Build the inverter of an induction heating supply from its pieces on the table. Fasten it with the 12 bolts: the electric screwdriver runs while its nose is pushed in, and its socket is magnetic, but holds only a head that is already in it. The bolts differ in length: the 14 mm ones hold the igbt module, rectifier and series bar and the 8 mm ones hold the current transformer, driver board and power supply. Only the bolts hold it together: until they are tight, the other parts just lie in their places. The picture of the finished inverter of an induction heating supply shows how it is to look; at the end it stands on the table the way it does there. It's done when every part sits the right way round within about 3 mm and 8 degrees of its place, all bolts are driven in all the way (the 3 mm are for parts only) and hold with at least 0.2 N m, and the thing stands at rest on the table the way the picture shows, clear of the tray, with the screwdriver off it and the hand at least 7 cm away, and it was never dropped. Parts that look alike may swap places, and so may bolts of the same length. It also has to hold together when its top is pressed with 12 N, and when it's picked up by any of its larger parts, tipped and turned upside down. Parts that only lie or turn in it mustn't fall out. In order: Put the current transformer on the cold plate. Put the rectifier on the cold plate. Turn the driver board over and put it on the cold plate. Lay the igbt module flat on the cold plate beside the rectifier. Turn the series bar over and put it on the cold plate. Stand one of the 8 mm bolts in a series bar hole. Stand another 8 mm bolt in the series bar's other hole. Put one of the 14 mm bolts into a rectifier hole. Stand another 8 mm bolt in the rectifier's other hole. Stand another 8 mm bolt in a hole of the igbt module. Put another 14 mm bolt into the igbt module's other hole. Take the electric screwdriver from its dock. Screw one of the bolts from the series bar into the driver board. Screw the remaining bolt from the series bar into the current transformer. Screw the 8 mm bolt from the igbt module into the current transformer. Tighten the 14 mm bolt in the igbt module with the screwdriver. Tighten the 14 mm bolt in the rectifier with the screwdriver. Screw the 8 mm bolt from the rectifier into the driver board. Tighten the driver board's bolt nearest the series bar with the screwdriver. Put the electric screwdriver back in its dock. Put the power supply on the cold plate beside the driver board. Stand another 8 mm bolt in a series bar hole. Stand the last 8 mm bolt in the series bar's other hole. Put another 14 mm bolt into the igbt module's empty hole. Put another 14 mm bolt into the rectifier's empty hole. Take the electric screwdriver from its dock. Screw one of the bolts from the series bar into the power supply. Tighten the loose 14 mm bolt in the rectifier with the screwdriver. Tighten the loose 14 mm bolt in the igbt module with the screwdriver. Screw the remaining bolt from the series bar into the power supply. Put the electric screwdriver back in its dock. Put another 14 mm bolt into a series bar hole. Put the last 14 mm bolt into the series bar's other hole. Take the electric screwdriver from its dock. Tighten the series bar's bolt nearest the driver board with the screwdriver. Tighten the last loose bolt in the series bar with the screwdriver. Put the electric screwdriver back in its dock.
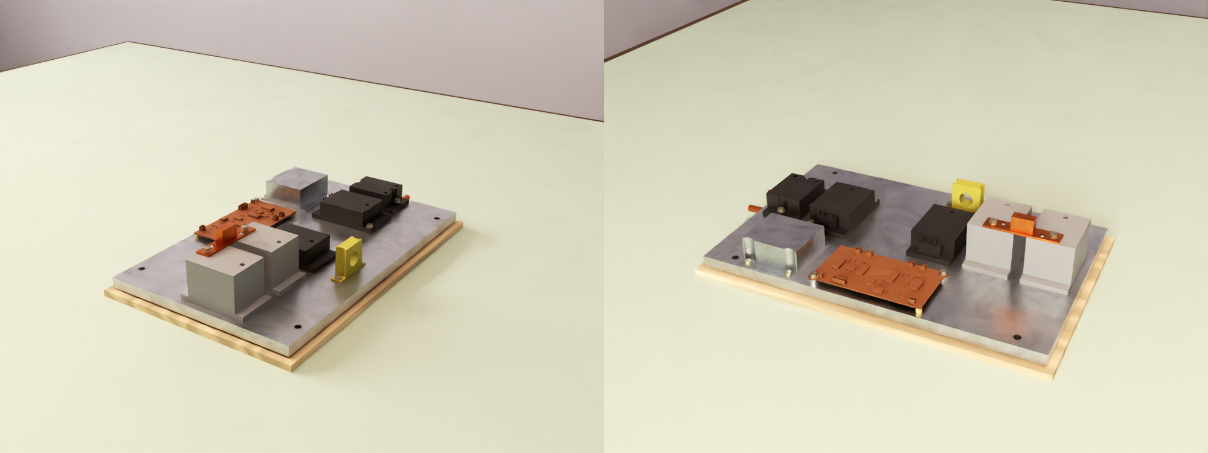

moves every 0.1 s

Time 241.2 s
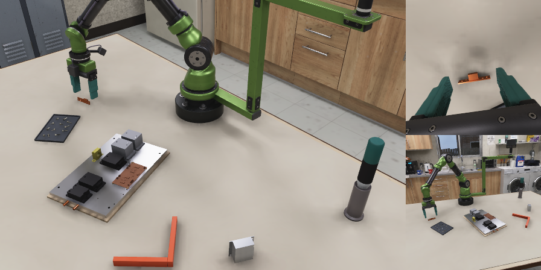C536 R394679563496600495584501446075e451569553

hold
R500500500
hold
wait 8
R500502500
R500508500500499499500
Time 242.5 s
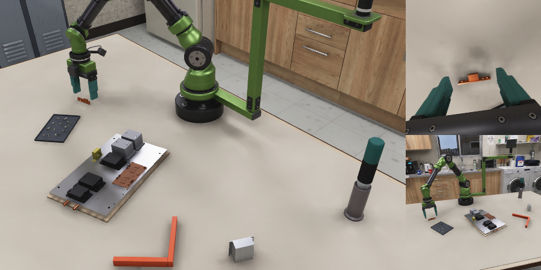C536 R393680563496600494584500446075e451569554

R500512501
R500512501
R500509500
R500505499500499500500
R500501500
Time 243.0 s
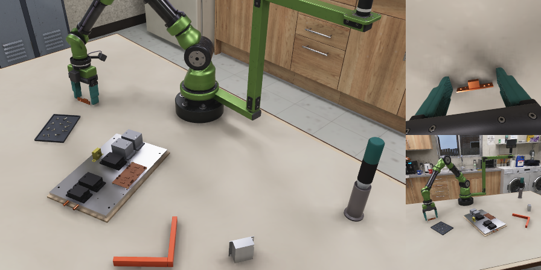C536 R394685563497600494585499447075e448572554

hold
R500499500500500500460
R500500500500500500460
R500500500500500500460
hold
R500500500500500500460
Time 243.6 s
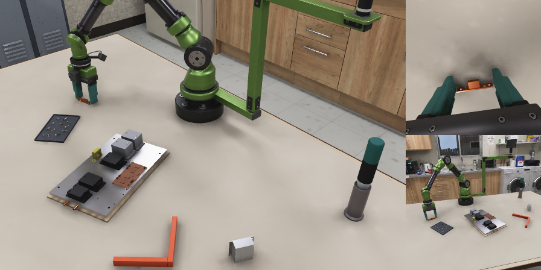C536 R393685563497600494585499448061e448572555

R500500499500500500490
R500500499500500500490
R500500500500500500490
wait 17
R500494499
R501485498502499499500
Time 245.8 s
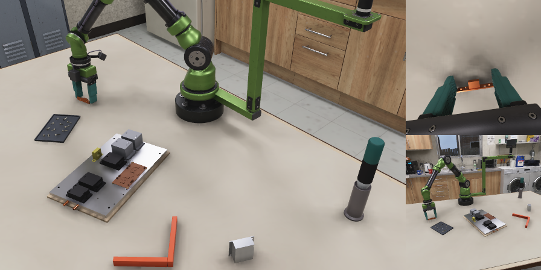C536 R394683563497600495585499448060e448571554

R502481495506498498500
R504482489511496497500
R505485484514495496500
R506489483516494495500
R506491481516494494500
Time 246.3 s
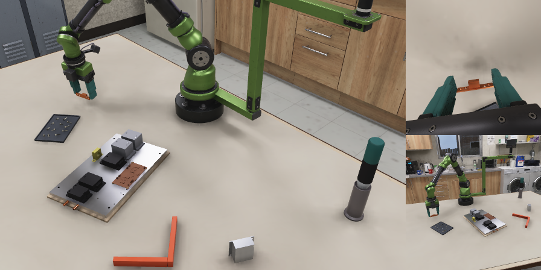C536 R396675557503599514589504455060e453568542

R506493478516494495500
R507495476516495495500
R508495474516495495500
R508496473516494495500
R508497472516494495500
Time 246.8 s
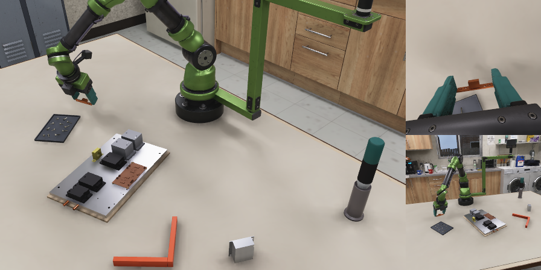C536 R400672542509588546594508467060e453570527

R508498471516494495500
R508498471516494495500
R508499472515494495500
R508500473515494495500
R508502474516494495500
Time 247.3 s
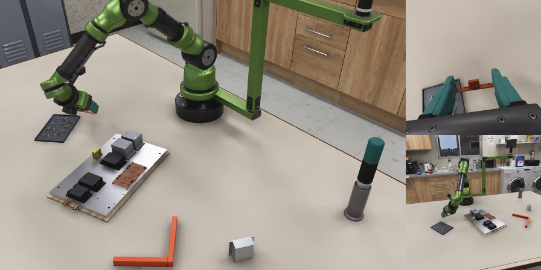C536 R404671527509570571598507481060e453579510

R508502475516494495500
R507503477516494495500
R506504479516494495500
R506507481515495496500
R505509483514495496500
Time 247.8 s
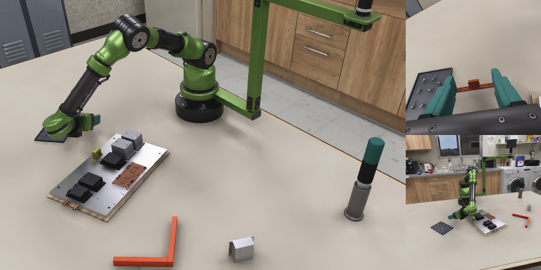C536 R408674515506546589600503492060e454593494

R503512487511496496500
R502515493507497498500
R501514498504498499500
R500511499
R500507499
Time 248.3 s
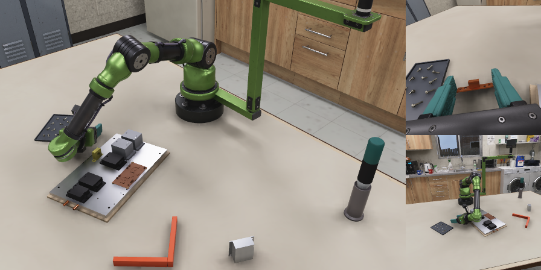C536 R409680512503536593600500497060e454605487

hold
hold
hold
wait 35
R500494500499500500500
R500486501498500500500
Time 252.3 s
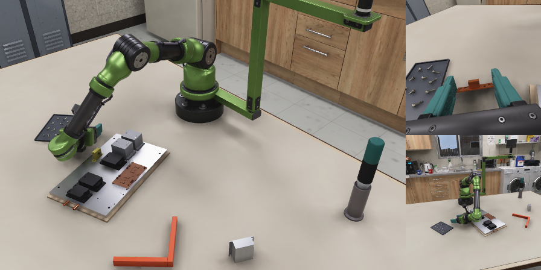C536 R409679512503538593600500497060e454604488

R500485501495501500500
R500492501491501500500
R499502501492500500500
R499511501495500500500
R500514500
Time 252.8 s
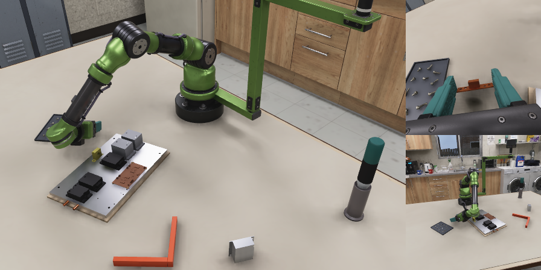C536 R408679513504548588600499496060e454597492

R500511500
R500506500
hold
hold
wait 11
R500503500
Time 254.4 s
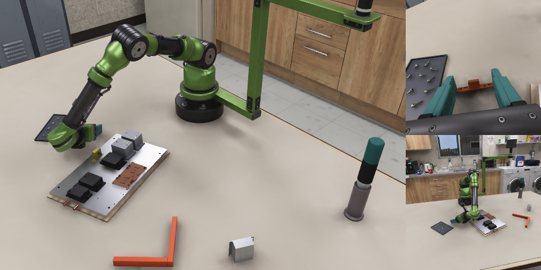C536 R408681513504548588600500496060e453599491

R500505500
R500504500
hold
hold
hold
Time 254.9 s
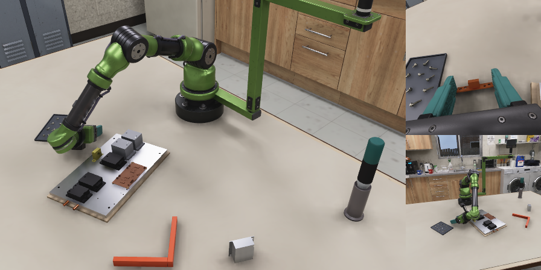C536 R408682513504547588600499496060e453600491

hold
hold
hold
hold
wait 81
R500502500499500500514
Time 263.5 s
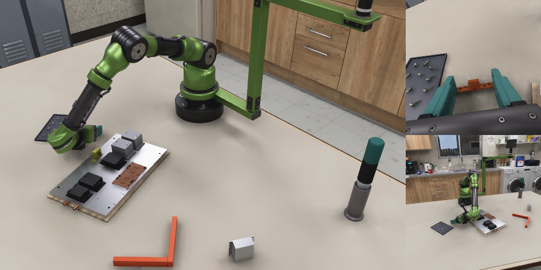C536 R408682513504547588600499496060e453600491

R500502500499500500507
hold
hold
R500498499
R500489496
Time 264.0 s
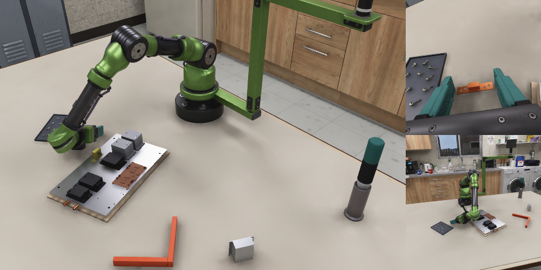C536 R408682513504548588600499496067e453600491

R500480494497500500489
R499479495491500501500
R500483498485500501487
R500489500483500501500
R500493500482500501489
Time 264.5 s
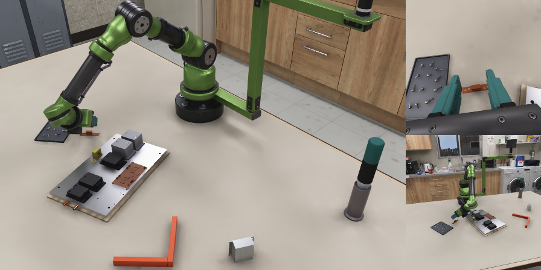C536 R408673511503566575600500496037e456586499

R500497500481500501500
R500500500481500501500
R500504499483501501500
R500508500486501501500
R500512501491500501500
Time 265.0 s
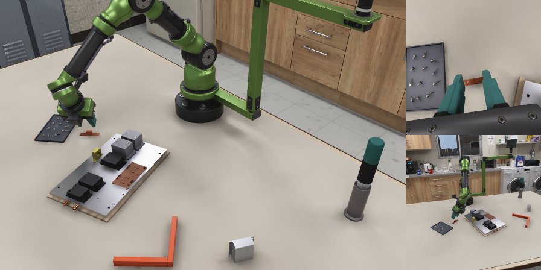C536 R408675511502585552600501495032e457575511

R500513502495500500500
R500509502
hold
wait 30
R500500500500500500503
R500499499498498500500
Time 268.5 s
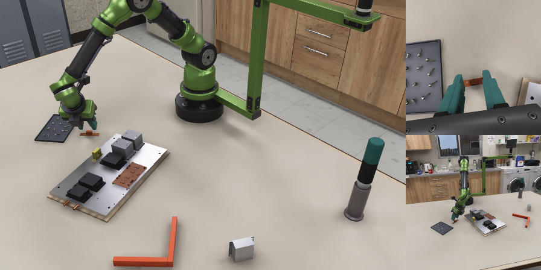C536 R408678512502587549600500496032e456575512

R499497498494497500511
R499497498490495499500
R500497497487494499510
R500498495486493499500
R500498495485493499507
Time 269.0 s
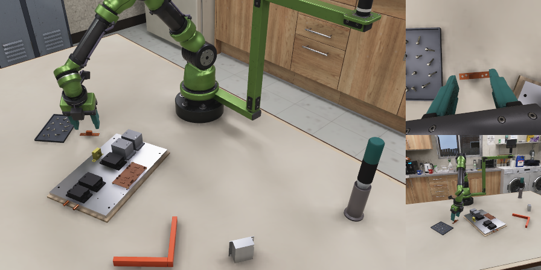C536 R408677510499595530600499507059e458570520

R500499495484493499500
R500499495484493499500
R499499495486493499500
R499499496488494499500
R500500497491496499500
